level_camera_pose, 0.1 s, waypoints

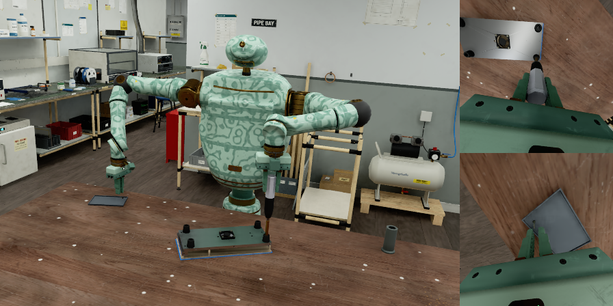R -446 716 1724, 0 100 0, -43 0 -90, 10. L 165 517 1332, 0 100 0, 100 0 6, 29. Base. Camera 1515, 2 29 96, 100 -5 0
R388679681500600500457500410010 L541629583500600500600500506029 B500500500

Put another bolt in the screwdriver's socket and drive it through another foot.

R389679681 L541630583500600500600500505019
